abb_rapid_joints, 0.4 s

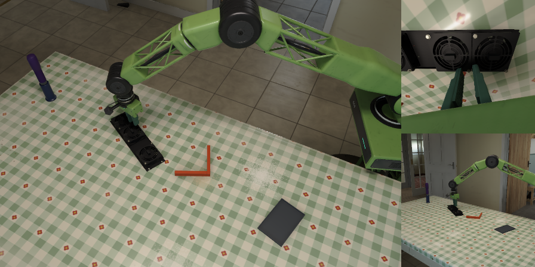R joints -5 62 64 -1 57 130, 1074 87 35, -6 -2 -100, 83 -56 -4, 20. Torso joints 605. Base. Camera 717 953 1084, 6 -62 -78, -100 -10 0
MoveAbsJ [-5.0,61.9,64.0,-0.9,57.0,129.7], vmax, fine, tool0;
g_MoveTo 20.0;
Set_torso [605.0];
Set_base [0.0,0.0,0.0];

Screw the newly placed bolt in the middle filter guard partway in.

MoveAbsJ [-5.2,61.7,64.4,-1.2,57.0,91.9], vmax, fine, tool0;
